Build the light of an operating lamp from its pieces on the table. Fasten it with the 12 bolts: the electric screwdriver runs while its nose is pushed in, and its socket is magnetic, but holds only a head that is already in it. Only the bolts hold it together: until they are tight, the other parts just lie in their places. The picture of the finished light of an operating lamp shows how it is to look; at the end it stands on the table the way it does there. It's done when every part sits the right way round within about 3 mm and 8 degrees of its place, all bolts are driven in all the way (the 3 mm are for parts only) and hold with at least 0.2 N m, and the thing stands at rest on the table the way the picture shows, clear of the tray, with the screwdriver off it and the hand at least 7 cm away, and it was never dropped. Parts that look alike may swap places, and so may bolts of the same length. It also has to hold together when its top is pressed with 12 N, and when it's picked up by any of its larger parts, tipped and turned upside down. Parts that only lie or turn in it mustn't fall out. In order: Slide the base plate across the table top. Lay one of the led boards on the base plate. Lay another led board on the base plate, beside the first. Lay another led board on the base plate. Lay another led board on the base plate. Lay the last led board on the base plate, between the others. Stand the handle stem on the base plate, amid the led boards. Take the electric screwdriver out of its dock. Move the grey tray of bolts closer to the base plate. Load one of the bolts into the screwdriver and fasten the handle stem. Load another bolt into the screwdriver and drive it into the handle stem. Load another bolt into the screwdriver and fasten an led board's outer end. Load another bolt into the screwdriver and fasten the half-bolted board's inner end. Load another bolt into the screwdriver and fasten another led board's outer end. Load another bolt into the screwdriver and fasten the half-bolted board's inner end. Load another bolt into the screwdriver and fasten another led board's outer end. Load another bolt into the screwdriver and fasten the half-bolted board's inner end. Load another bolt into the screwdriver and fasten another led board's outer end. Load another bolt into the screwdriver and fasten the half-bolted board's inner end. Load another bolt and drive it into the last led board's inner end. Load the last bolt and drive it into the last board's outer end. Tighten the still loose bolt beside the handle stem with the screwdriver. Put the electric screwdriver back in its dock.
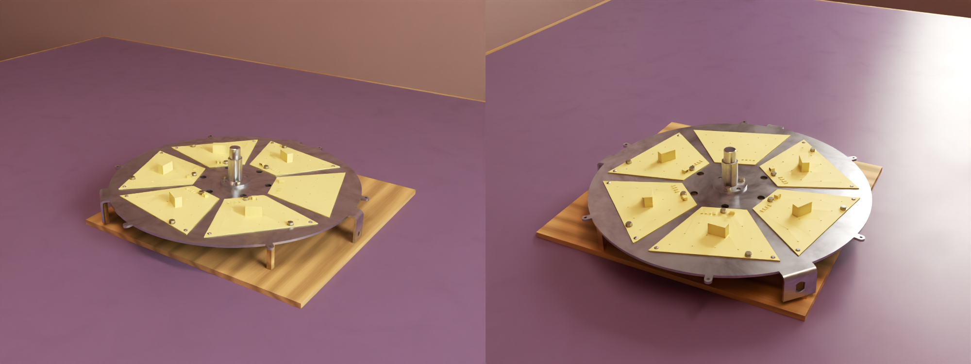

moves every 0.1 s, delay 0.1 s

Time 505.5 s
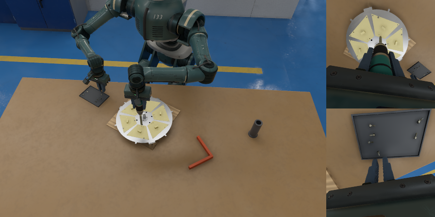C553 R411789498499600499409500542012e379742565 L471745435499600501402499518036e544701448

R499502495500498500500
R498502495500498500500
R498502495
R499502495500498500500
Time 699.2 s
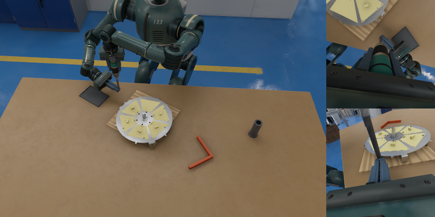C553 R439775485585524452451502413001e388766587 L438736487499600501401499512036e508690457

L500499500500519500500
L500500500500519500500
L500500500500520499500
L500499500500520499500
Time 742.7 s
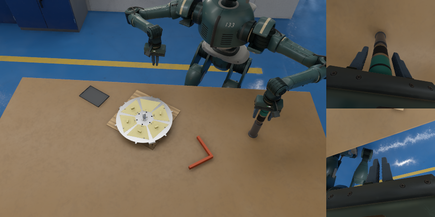C553 R487761523500600498402500517008e455726588 L614757428499600501404499526058e680709462

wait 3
L500499500
L500497500
L500491500
L500484501
L499475501
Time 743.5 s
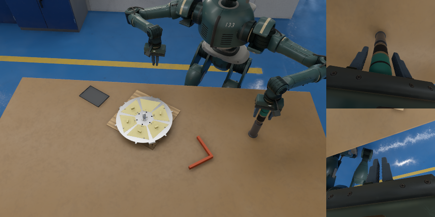C553 R487761523500600498402500517008e455726588 L614753428499600501404499526058e680709462

L500468500
L500464499
L501464499
L501467500
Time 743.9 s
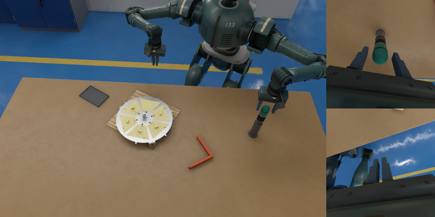C553 R487761523500600498402500517008e455726588 L614738428499600501404499526058e678706460

L500473500
L499481500
L499489500
L500495500
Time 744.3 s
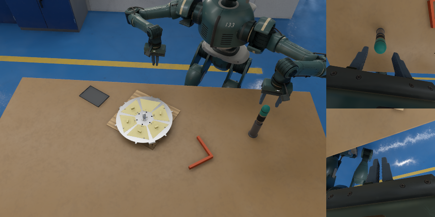C553 R487761523500600498402500517008e455726588 L614729428499600501404499526058e675704459

hold
hold
hold
hold
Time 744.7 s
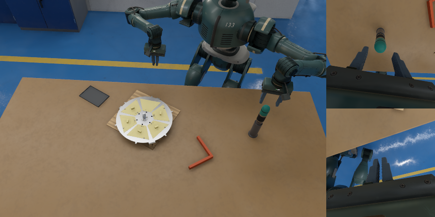C553 R487761523500600498402500517008e455726588 L614729428499600501404499526058e675704458

hold
hold
hold
hold
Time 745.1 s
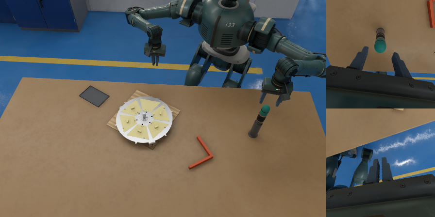C553 R487761523500600498402500517008e455726588 L614729428499600501404499526058e675704458

done
